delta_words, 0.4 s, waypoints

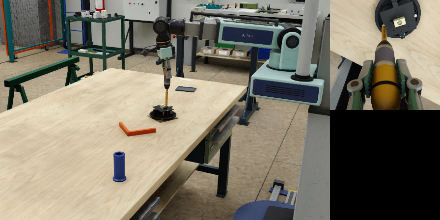R 22 499 1890, 15 99 6, -27 -2 96, 30. Base. Camera 1488, 1 34 94, 100 -2 0

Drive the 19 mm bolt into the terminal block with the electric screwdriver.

R right 3 down 12 tipaway 0 close 30
